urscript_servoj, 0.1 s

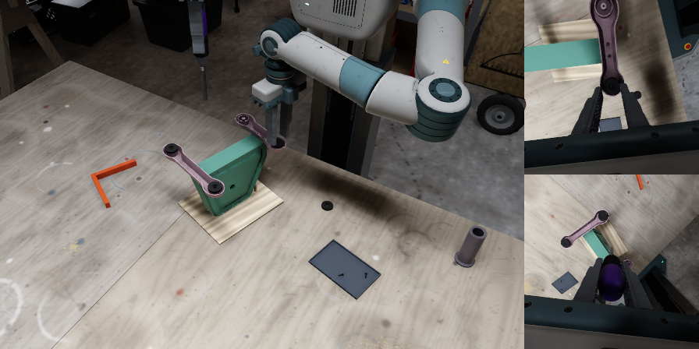R joints 113 31 -90 106 -68 96 -45, 539 -115 464, 1 0 -100, -86 -52 0, 33. L joints 77 24 -82 121 -99 98 -9, 471 45 229, 0 0 -100, -97 26 0, 33. Torso joints 774. Base. Camera 1258 484 976, -61 -37 -70, -53 85 0
servoj([1.9733, 0.5408, -1.5691, 1.8553, -1.1875, 1.6712, -0.7813]) # right
rq_move(189) # right
servoj([1.3519, 0.4115, -1.4300, 2.1090, -1.7238, 1.7153, -0.1595]) # left
rq_move(190) # left
set_torso([0.774])
set_base([0.000, 0.000, 0.0000])

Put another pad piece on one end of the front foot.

servoj([1.9745, 0.5402, -1.5683, 1.8542, -1.1862, 1.6724, -0.7814]) # right
rq_move(209) # right
servoj([1.3511, 0.4529, -1.4032, 2.1128, -1.7165, 1.7230, 0.0178]) # left
rq_move(236) # left
set_base([0.000, 0.000, -0.0004])
